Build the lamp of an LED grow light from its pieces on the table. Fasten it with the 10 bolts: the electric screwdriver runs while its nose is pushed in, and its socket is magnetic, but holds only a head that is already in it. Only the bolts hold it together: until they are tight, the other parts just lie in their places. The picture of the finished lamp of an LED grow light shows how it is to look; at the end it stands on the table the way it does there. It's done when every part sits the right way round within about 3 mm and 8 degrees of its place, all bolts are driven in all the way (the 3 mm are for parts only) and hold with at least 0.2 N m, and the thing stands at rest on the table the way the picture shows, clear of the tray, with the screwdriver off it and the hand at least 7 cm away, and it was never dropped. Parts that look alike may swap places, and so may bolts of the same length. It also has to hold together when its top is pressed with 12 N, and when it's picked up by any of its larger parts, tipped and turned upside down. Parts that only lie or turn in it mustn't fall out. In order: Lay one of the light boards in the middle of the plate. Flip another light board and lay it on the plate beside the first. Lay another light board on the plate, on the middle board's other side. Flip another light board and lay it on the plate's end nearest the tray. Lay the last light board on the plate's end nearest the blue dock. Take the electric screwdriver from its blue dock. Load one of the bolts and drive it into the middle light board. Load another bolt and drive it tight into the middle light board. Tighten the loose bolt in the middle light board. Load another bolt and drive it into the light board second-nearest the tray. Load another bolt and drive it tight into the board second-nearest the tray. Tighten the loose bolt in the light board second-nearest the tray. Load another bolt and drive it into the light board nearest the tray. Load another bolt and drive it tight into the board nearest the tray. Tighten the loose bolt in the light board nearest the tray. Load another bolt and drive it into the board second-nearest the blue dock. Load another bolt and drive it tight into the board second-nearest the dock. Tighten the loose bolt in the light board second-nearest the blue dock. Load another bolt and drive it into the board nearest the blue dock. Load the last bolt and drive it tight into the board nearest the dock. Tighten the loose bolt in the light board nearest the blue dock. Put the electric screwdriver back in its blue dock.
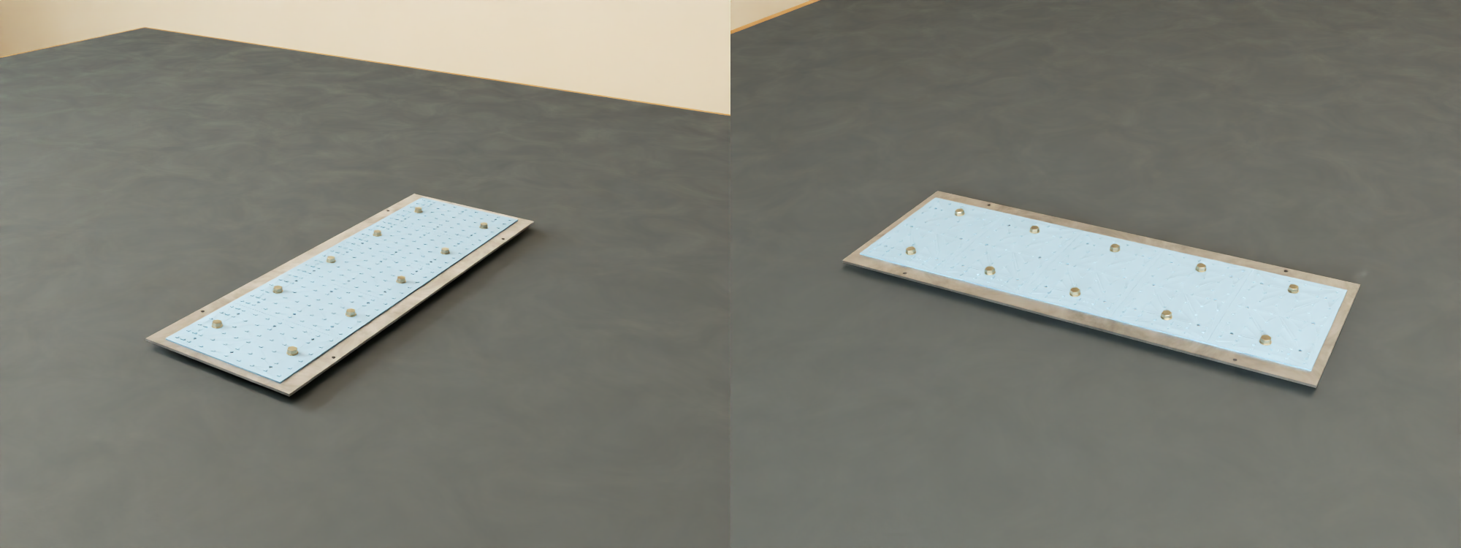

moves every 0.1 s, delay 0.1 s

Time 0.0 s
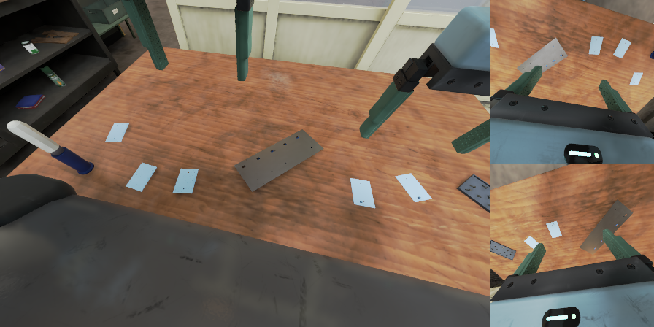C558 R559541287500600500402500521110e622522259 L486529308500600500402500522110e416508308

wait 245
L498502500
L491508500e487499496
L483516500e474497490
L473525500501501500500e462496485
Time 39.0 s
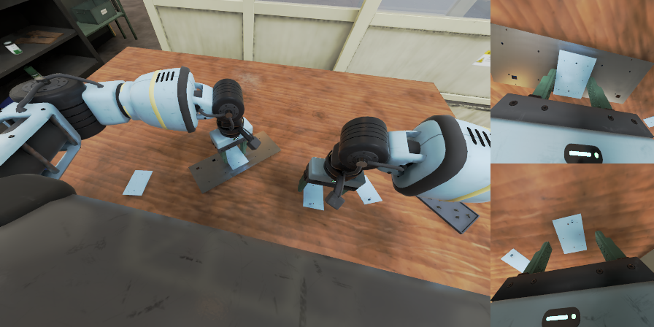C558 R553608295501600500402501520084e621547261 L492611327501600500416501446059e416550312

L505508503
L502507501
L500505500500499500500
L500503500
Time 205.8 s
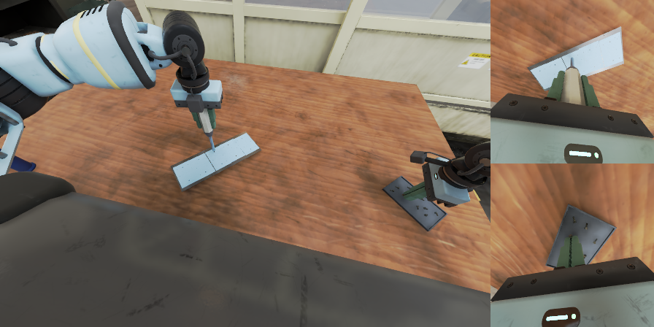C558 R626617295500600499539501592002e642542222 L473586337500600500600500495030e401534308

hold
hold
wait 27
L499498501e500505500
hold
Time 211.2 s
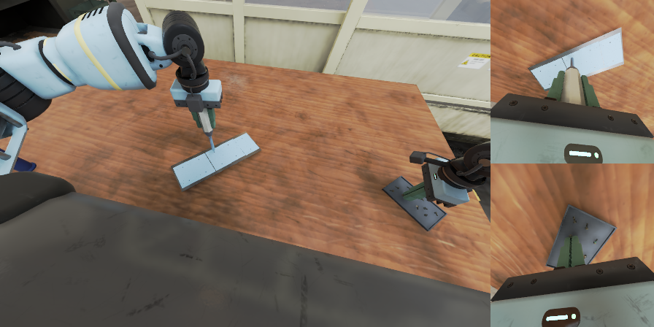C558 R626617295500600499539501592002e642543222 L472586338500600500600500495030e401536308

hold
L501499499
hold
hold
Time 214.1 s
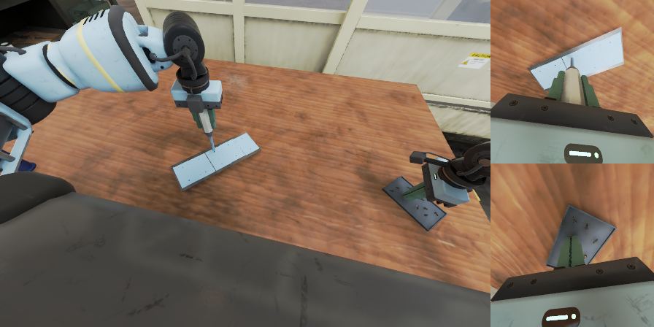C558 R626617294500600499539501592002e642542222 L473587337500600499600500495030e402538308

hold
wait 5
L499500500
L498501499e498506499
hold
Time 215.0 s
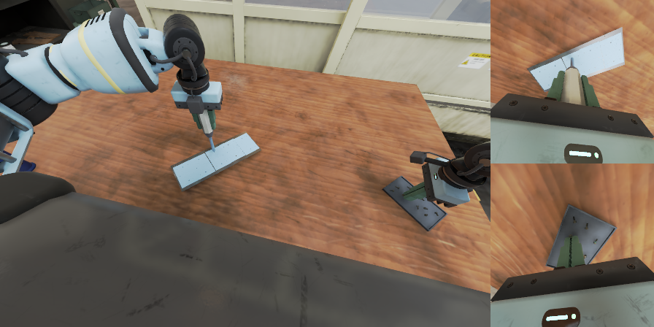C558 R626617294500600499539501592002e642542222 L472587338500600500600500495030e401539308

hold
hold
L500499500
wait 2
L500500500
L500503500
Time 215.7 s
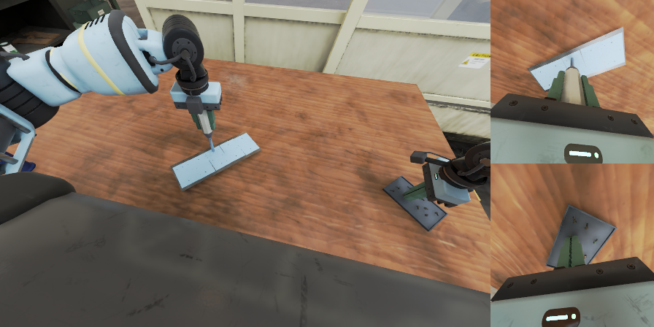C558 R626617294500600499539501592002e642542222 L472587337500600500600500495030e401540307

L500505500
L500504500
hold
hold
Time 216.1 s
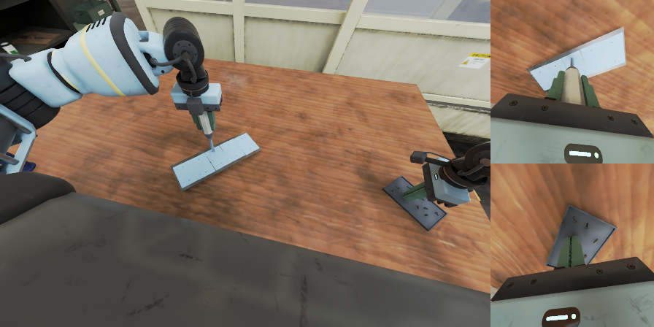C558 R626617294500600499539501592002e642542222 L472588338500600500600500495030e401540308

hold
hold
hold
hold
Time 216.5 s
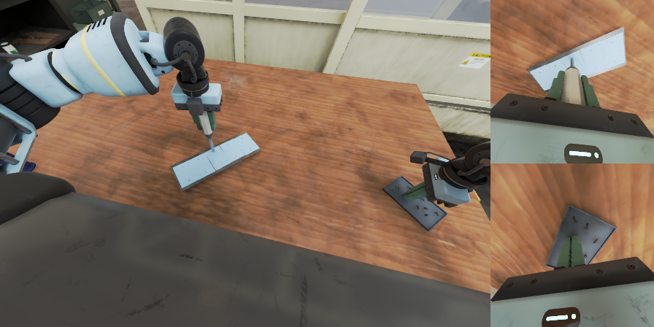C558 R626617294500600499539501592002e642542222 L472588337500600499600500495030e401540308

L500504500
hold
hold
hold
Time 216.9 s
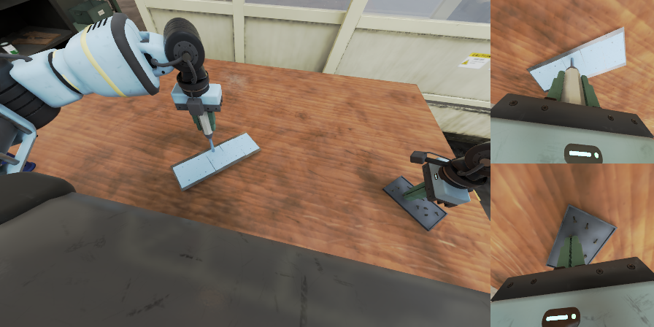C558 R625617294500600499539501592002e642542222 L472588337500600500600500495030e401540308

hold
hold
hold
hold
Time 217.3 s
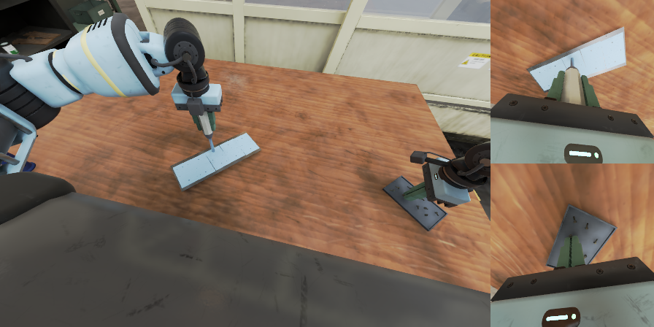C558 R625617294500600499539501592002e642542222 L472588337500600500600500495030e401540308

hold
hold
hold
hold
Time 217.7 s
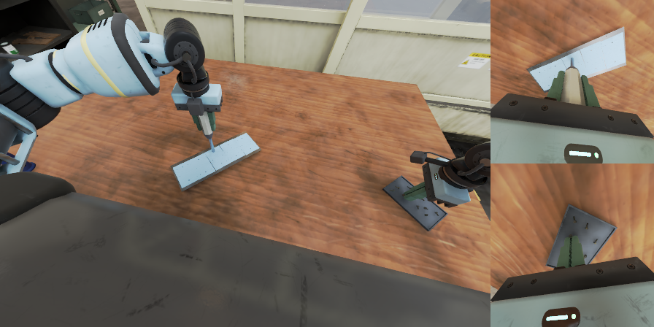C558 R625617294500600499539501592002e642542222 L472588337500600500600500495030e401540308

hold
hold
hold
hold
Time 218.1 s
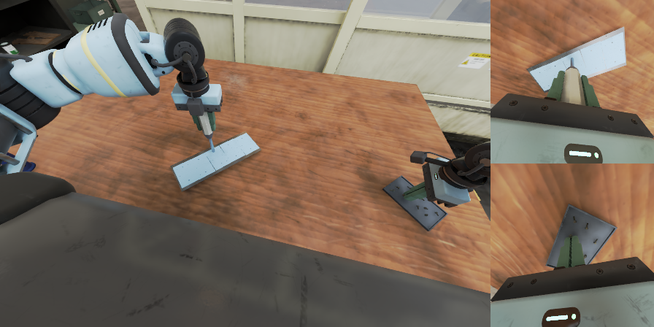C558 R626617294500600499539501592002e642542222 L472588337500600500600500495030e401540308

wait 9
R500497500 L498502500500500499500
R499490500500499502500 L495501498502500495500
R492482501500498505500 L492501496504500491500
R480477504499496510500 L488502495505500488500
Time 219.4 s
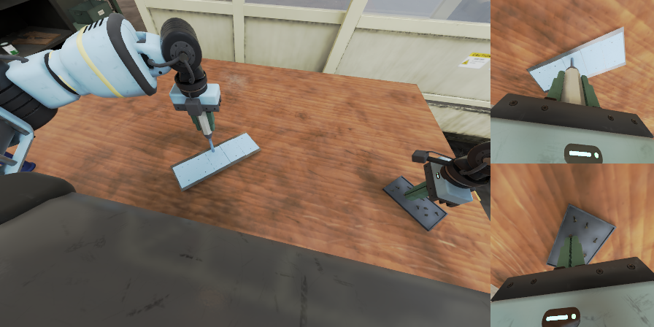C558 R625614294498600499538501593002e642541221 L471588337505600502600495495030e396541305

R469478508498494514500 L486503494506500485500
R460484511498493517500 L484504494506500484500
R454489511499493518500 L484505494506500484500
R452493511499493517500 L485506494507500484500
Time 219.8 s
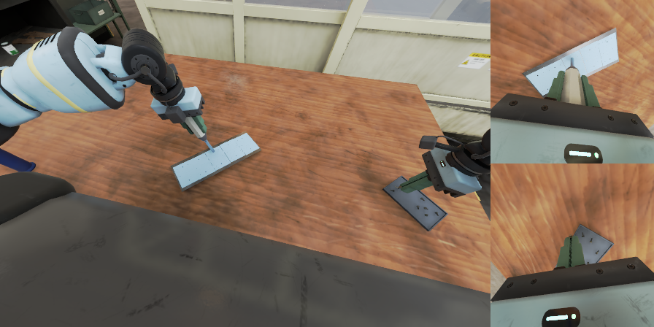C558 R611606298477597496528511595002e641542227 L464589334527596510596474494030e379544292

R452496511500493517500 L487506494506500486500
R451499512500494517500e493507520 L490504496505500489500
R451502512500494517500 L494501497503500493500
R451502513501494516500 L497497498
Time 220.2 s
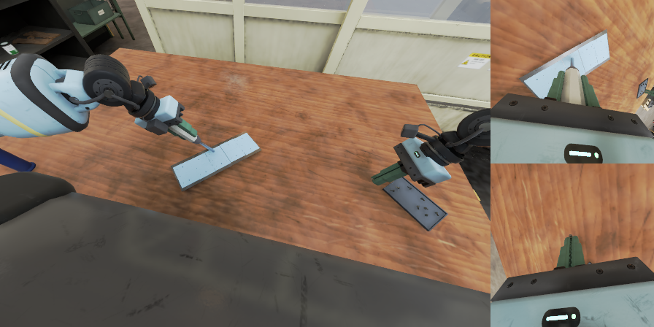C558 R589604303454588492515517597002e637545236 L459591332545588518590456491030e369544280

R452501512502495516500 L499492499
R451501511502496516500 L499485498500500501500
R451501511502496516500e486515520 L503478495499500503500
R452502511502495516500 L513472492497500506500
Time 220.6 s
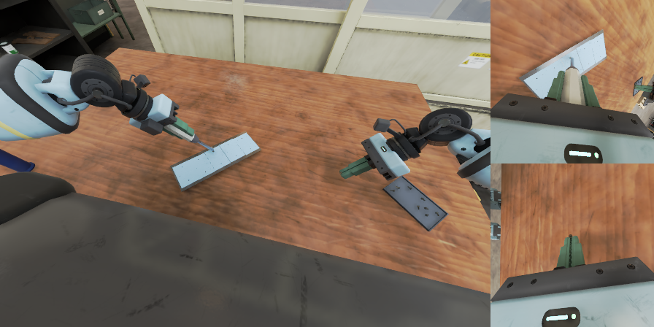C558 R567605308435575489503517598002e632552245 L458587331545587518589456491030e369542280

R453502511502496516500 L524469490496500509500
R454503511502497515500 L531471487496500510500
R453502511503497515500 L536472485496500510500e540486540
R452501509504497515500e479521517 L538475485495500511500
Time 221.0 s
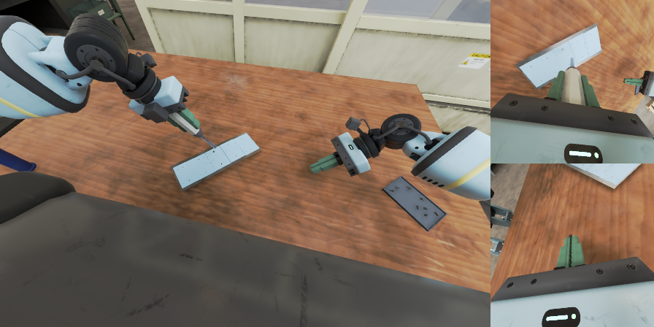C558 R549606312422561487494514599002e626559251 L467576327535593514594466493029e378541291

R452501508504497515500 L539478486495500511500
R452500508503498515500 L541481486496500511500
R451502506503498515500 L542485485496500511500
R451501506503498514500 L542488485496500511500
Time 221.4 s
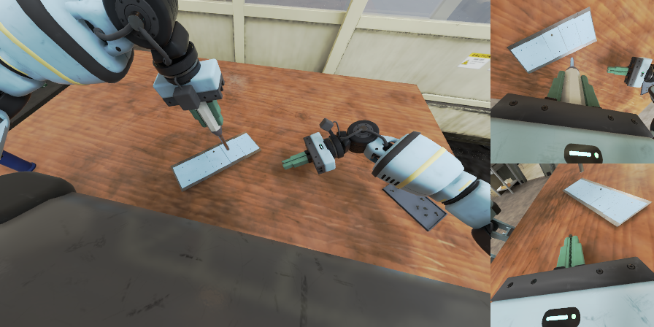C558 R528606316410542485487508599002e615570258 L484567321518598507598482495029e400533307

R455501503503499512500 L539494486495500510500
R464499500502500509500 L531503490496500508500
R474499498502500505500 L520509495498500506500
R482499498501500502500e492502505 L510510498499501503500
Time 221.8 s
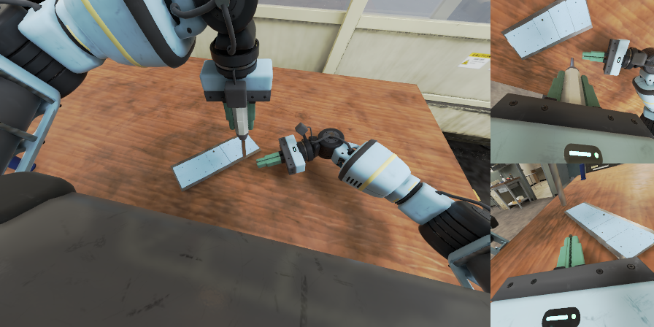C558 R508606317404525484484501599002e602580262 L502565315502600500600498495030e426528315

R488500498 L504508499
L501504500500500500500
hold
hold
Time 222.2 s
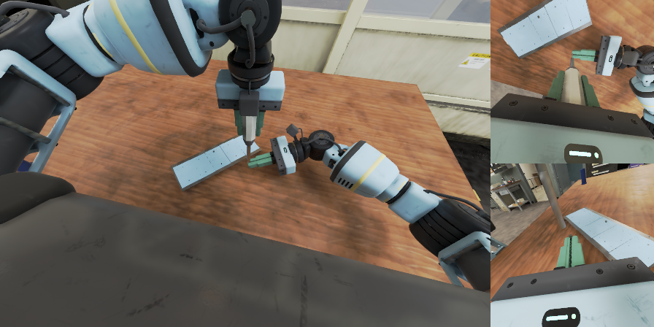C558 R504606316404524484484500599002e601580263 L504568315500600500600500495030e428529315

hold
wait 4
R499500500
hold
hold
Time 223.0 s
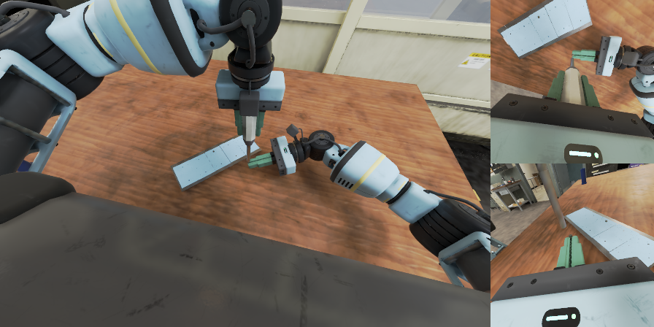C558 R504606316404524484484500599002e601580263 L504568315500600500600500495030e428529315

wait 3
R500499499
R500495498
R501489496
R501488495
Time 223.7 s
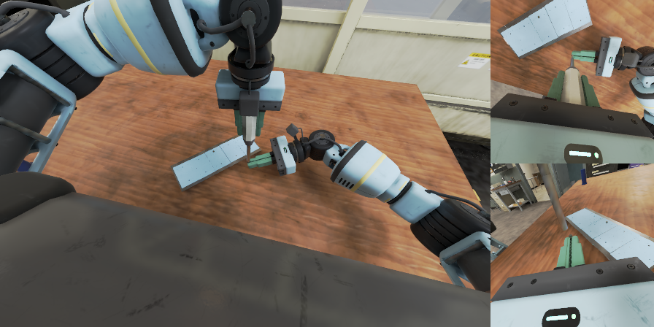C558 R503605316404524484484500599002e601580263 L504568315500600500600500495030e428529315

R501492496
hold
hold
hold
hold
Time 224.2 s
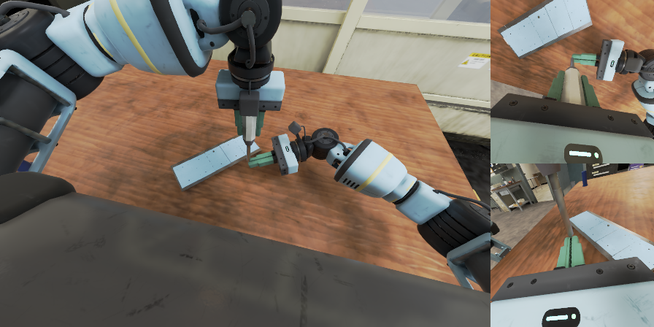C558 R504602314404524484484500599002e603578263 L504568315500600500600500495030e428529315

hold
hold
hold
hold
hold
hold
hold
R499500500
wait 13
R500499501
R500496500
R500492500
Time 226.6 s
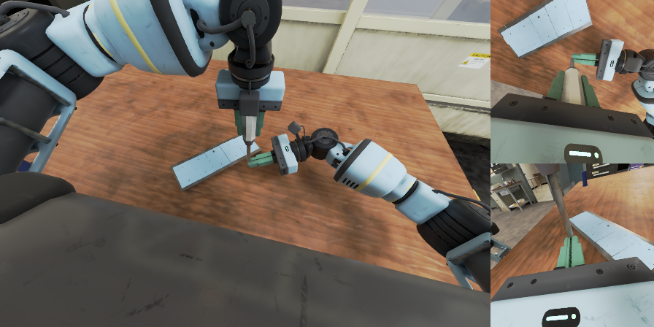C558 R504602315404524484484500599002e603578263 L504568315500600500600500495030e428529315

R500490500
R500492500
hold
hold
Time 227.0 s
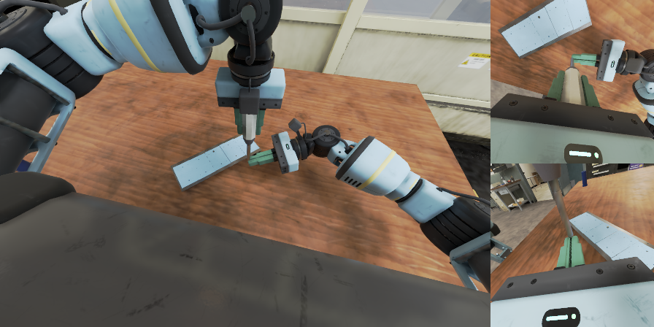C558 R504600314404525485484500599002e604577263 L504567315500600500600500495030e428528315

hold
hold
hold
hold
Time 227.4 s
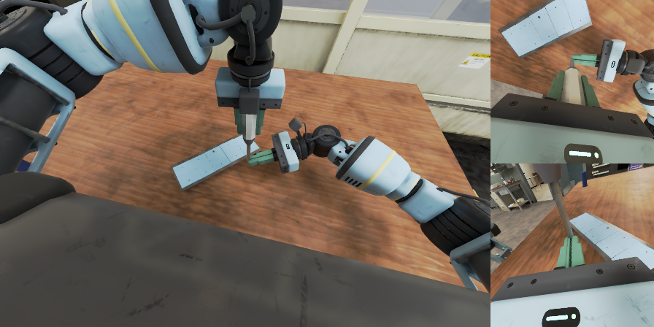C558 R504599315404525485484500599002e604577263 L503567315500600500600500495030e428528315

hold
hold
L500503500
hold
